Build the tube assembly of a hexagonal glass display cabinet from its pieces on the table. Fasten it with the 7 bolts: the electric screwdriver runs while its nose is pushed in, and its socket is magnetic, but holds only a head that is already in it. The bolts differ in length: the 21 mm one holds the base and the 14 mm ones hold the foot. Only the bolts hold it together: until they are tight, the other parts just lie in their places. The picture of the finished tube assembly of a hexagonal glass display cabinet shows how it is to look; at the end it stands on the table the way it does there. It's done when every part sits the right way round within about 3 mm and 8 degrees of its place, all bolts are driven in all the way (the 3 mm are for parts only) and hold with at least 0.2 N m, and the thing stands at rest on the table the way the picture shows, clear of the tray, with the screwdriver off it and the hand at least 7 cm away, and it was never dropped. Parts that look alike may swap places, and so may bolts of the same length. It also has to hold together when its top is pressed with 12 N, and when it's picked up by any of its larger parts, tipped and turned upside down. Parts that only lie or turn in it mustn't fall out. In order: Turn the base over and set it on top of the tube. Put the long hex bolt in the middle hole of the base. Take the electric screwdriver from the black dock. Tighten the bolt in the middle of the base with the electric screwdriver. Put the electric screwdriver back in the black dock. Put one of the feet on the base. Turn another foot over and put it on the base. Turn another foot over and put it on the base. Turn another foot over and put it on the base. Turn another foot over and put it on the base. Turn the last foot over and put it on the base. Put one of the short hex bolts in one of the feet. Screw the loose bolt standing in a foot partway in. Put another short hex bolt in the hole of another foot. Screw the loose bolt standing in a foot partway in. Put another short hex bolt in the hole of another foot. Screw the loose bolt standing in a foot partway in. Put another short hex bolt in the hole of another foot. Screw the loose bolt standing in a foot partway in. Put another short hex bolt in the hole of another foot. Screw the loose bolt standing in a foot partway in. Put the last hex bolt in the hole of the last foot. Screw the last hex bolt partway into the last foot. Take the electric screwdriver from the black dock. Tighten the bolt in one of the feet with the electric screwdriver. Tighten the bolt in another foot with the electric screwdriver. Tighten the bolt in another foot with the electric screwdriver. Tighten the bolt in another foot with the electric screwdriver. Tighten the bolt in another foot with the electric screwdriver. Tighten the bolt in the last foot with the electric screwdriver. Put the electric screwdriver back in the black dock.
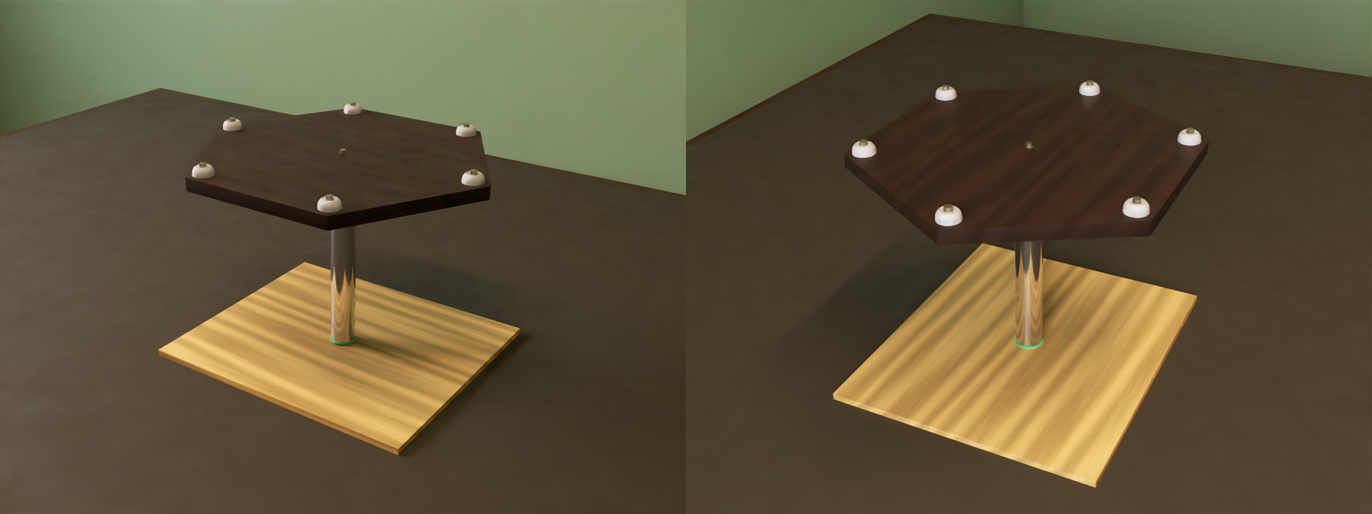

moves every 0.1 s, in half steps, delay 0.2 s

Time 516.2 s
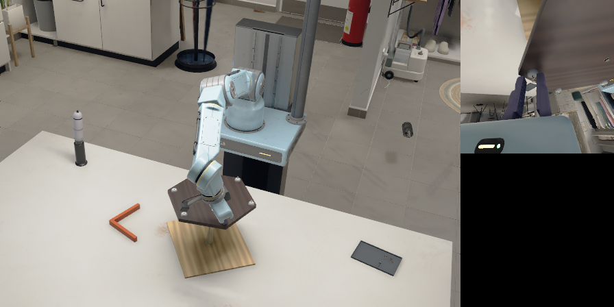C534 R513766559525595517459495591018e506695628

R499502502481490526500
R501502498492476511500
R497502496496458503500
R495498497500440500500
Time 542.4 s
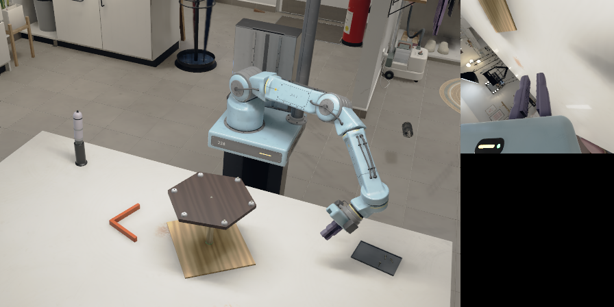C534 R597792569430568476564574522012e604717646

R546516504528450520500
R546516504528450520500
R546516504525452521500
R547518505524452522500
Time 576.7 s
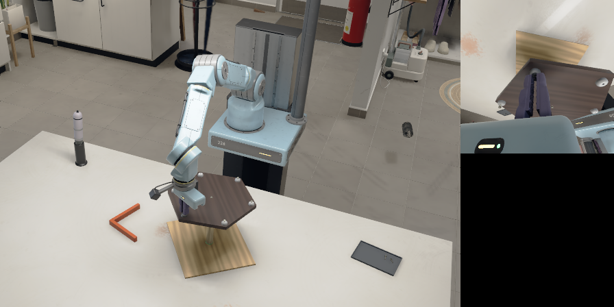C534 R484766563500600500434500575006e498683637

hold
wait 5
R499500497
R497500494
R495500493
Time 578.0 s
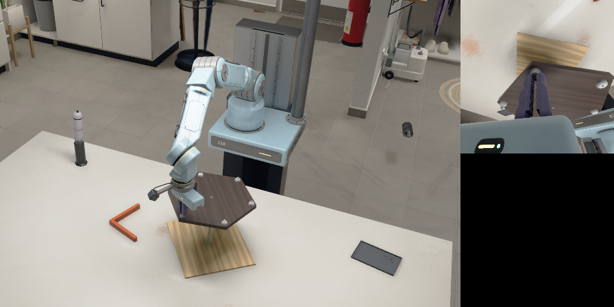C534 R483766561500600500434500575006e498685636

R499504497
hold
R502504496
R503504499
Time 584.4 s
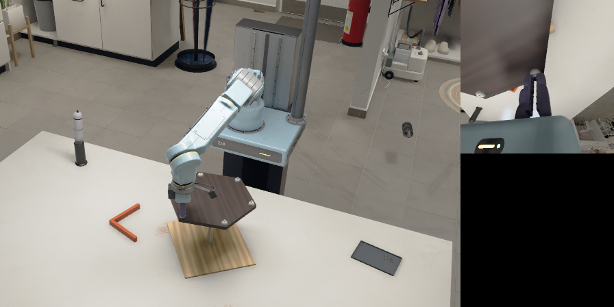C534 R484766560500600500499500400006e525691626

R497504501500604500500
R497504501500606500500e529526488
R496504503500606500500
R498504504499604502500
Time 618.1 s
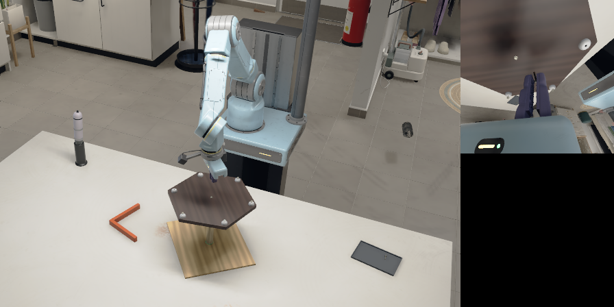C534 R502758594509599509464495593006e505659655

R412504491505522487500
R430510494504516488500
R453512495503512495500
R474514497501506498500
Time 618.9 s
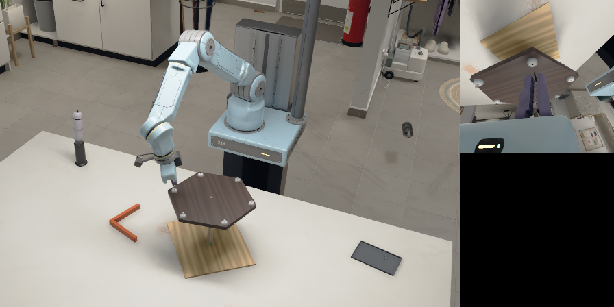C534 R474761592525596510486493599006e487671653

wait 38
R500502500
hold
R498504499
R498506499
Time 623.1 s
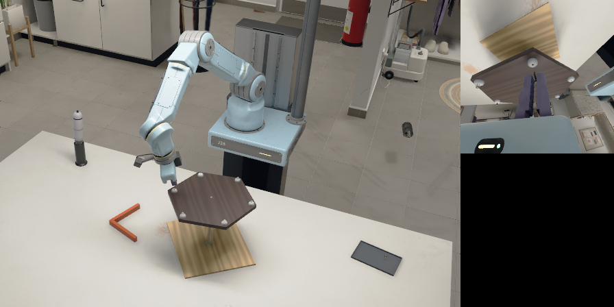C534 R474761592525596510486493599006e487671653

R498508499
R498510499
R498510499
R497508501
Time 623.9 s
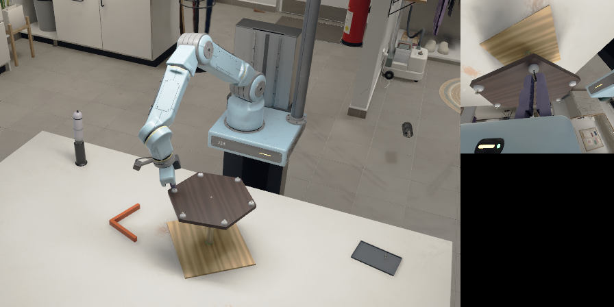C534 R474764592525596510486493599006e486672652

R500506500
R500500500
hold
hold
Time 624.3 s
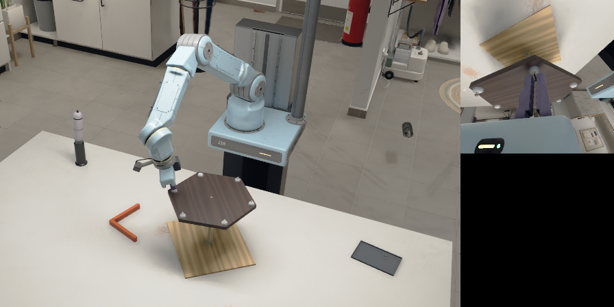C534 R474765592525596510486493599006e485673652

hold
hold
hold
hold
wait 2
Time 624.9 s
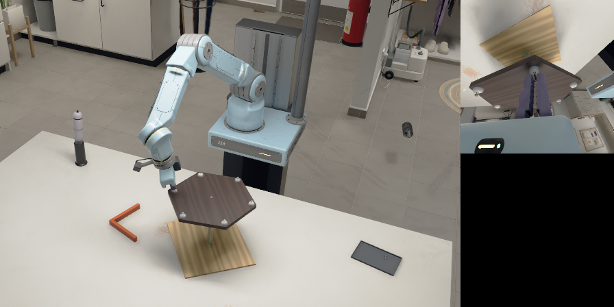C534 R474765592525596510486493599006e485673652

hold
R500502500
R502502501
R502502501501500489500
R502502501503500477500
R496502500505502469500
R496502498506500467500
R496504500507500465500
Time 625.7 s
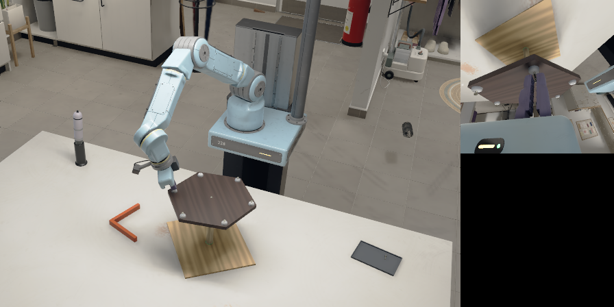C534 R474765592535593512485493599006e482675652

R497504501506500467500
R496504500504500475500
R498504499
R500506500
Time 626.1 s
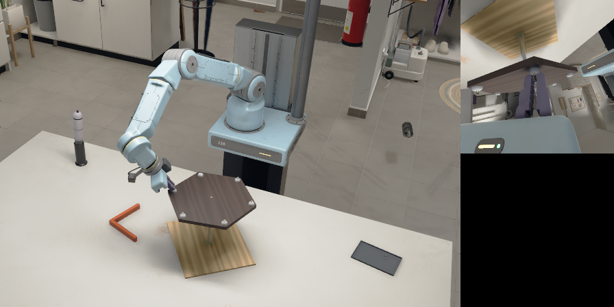C534 R473765592556581515483493598006e474686651

hold
R500504500
hold
hold
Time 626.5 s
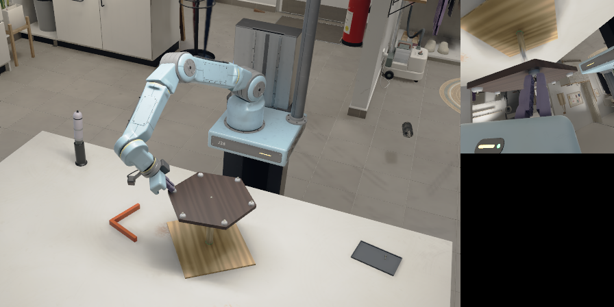C534 R473766592558580516483493598006e472689650

hold
hold
hold
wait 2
R500500500500500500507
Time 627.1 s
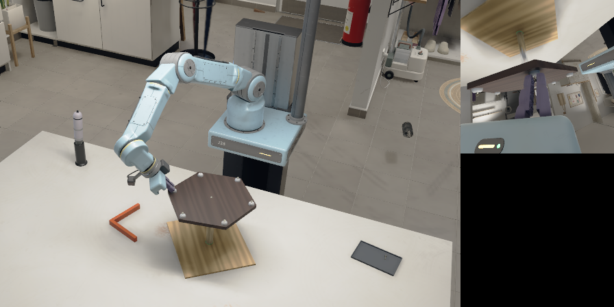C534 R473766592558580516483493598006e472689650

hold
R500500500500500500514
R500500500500500500512
R499500502
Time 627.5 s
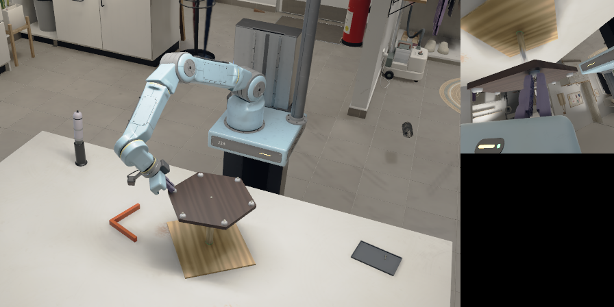C534 R473766592558580516483493598006e472689650

hold
R500498500499500506500
R501498503493500526500
R502496505487498545500
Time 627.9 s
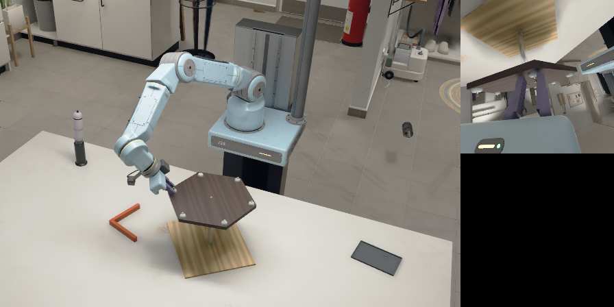C534 R473766592558580516483493598018e472689650

R503494506482498554500
R503498504483498557500
R501500503483498557500
R500500500485494549500
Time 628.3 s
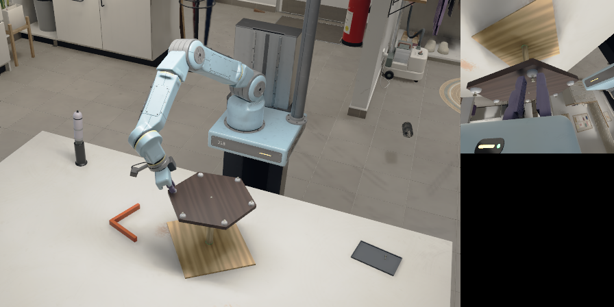C534 R473766593534594509484496599018e481676653

R500500500489478528500
R498502499497460510500
R494502499499438502500
R493500496500428500500
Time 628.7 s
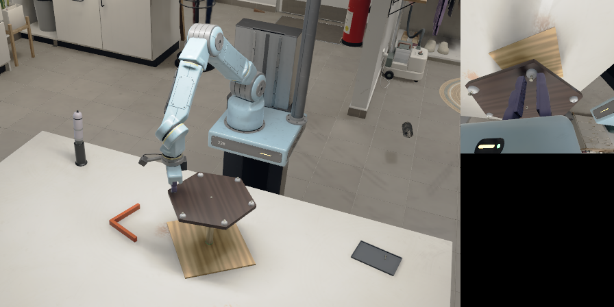C534 R473766593501600500477500597018e493665654

R495500497500438500500
R497500496500454500500
R498500499500476500500
hold
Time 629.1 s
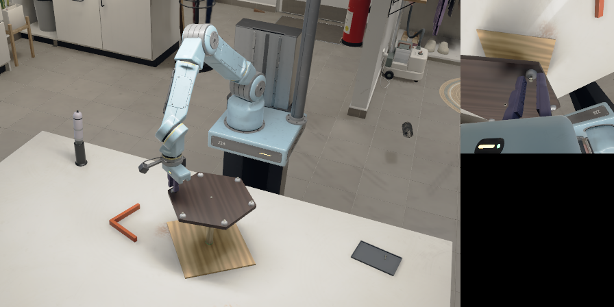C534 R472766593500600500435500576018e489666656

R500502500
hold
hold
hold
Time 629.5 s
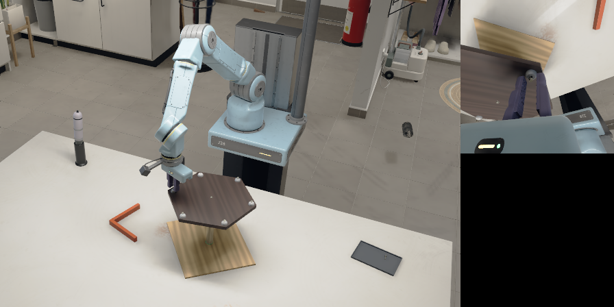C534 R472766592500600500427500569018e488667656

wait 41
R503500499
R505500496
R506500494
R505500496
hold
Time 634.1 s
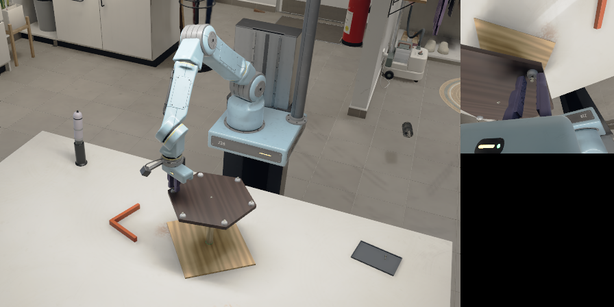C534 R473766592500600500428500569018e488667656

hold
R500500500500500500482
hold
hold
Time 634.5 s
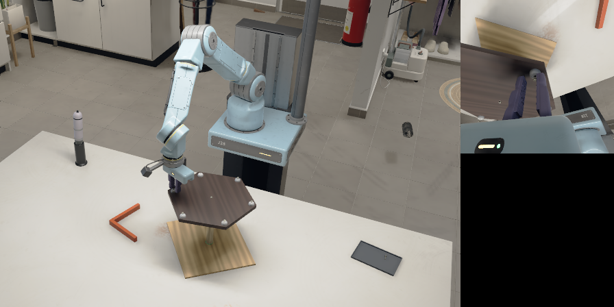C534 R473766591500600500428500569018e488667655

hold
hold
hold
hold
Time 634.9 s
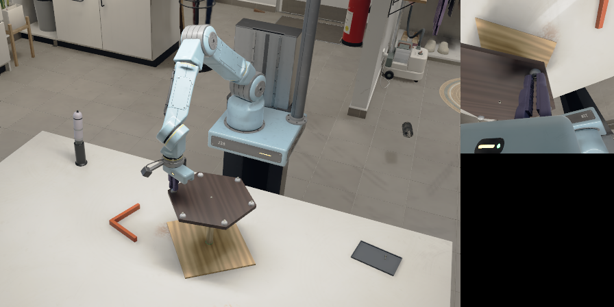C534 R473766591500600500428500569006e488667655

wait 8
R497500501
hold
R496500500
R496500500
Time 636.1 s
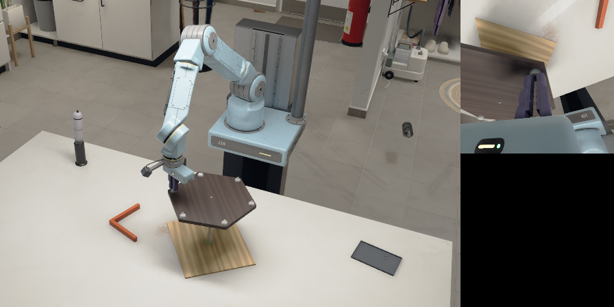C534 R473766591500600500428500569006e488667655

hold
R500502500
R498504499
R498506499
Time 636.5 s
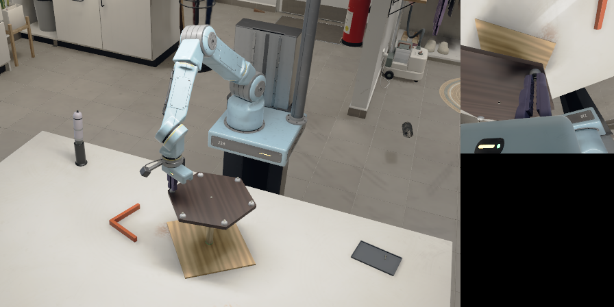C534 R472766591500600500428500569006e488667656

hold
R503504499
R502504501
R503504504
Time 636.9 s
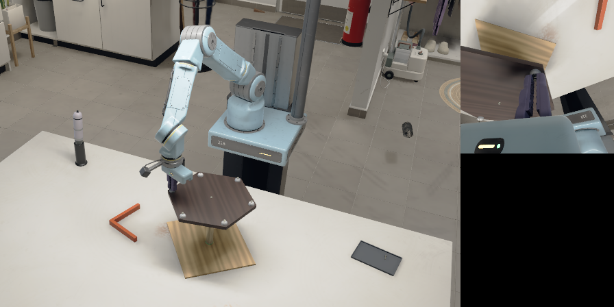C534 R472767591500600500428500569006e488667655

R500504504
R497504501
hold
R499504497
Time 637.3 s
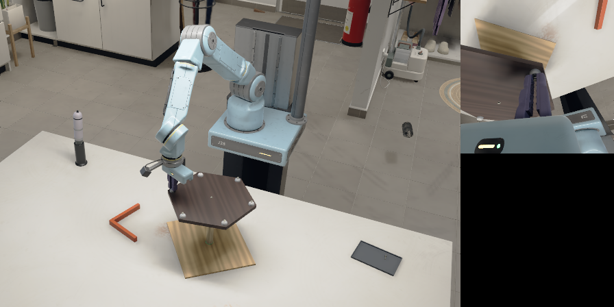C534 R472767592500600500428500569006e488667656

hold
R501504498
hold
hold
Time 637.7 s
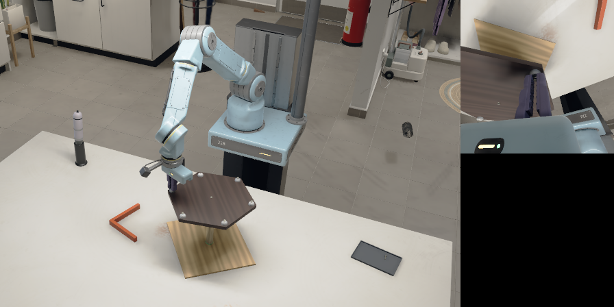C534 R472767592500600500428500569006e488667655

hold
hold
hold
hold
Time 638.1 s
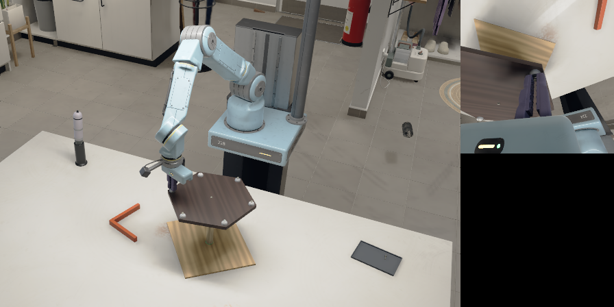C534 R472767592500600500428500569006e488667655

hold
hold
hold
hold
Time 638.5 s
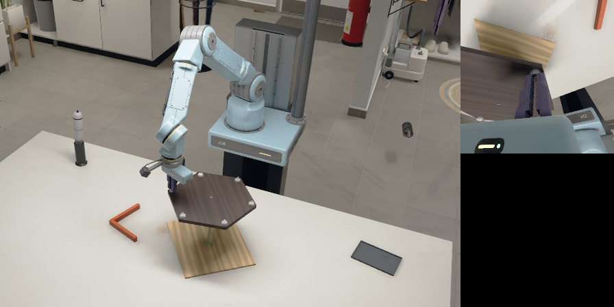C534 R472767592500600500428500569006e488667655

hold
hold
hold
hold
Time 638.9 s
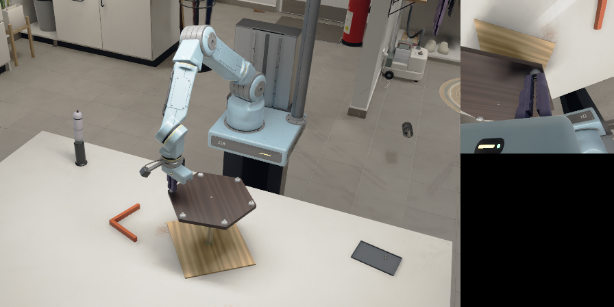C534 R472767592500600500428500569006e488667655

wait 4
R501504498500502500500
R501504498503520504500
R503504499506542506500
R502504501507570504500e535500478
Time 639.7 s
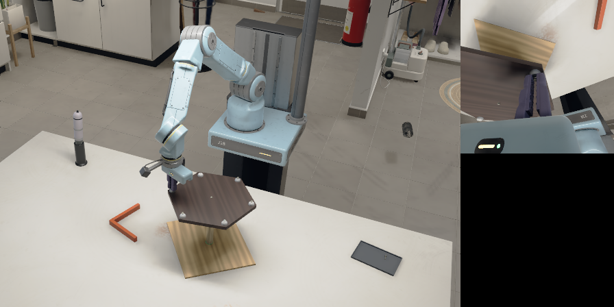C534 R472767592500600500428500569006e488667655

R502504501504594502500
R503504499500604500500
R503504499500604500500
R503504499502606501500
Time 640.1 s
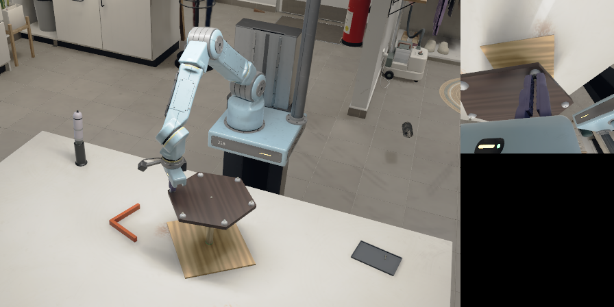C534 R472767592499600505470495595006e494667651

R503504499501608503500
R504504497499608502500
R502504496500604500500
R502504496502606501500
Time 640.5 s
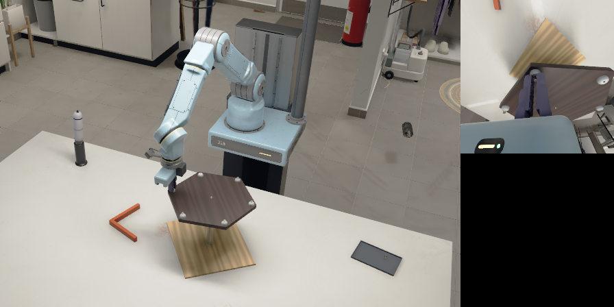C534 R473767592503600504547495588006e499667649

R502504496502606501500e537504482
R500504496500606500500
R500504496500608500500
R500504496502606501500
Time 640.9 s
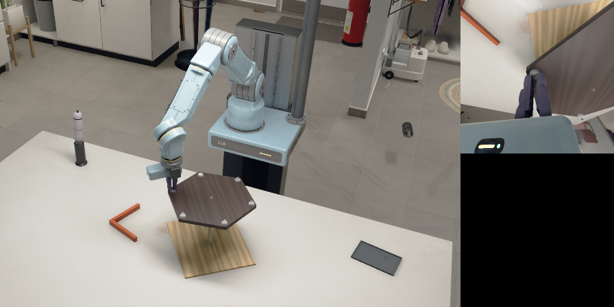C534 R473767592505600502595495530006e506667646

R498504495502606501500
R497504496500608500500
R497504496500608500500e545514479
R497504496500606500500
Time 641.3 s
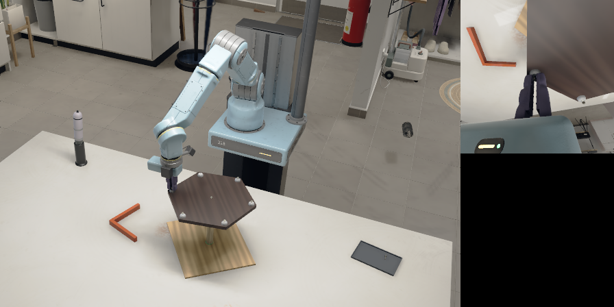C534 R473767591505600498588495453006e513668643

R496504498500606500500
R496504498500608500500
R496504498502606501500
R496504500500606500500
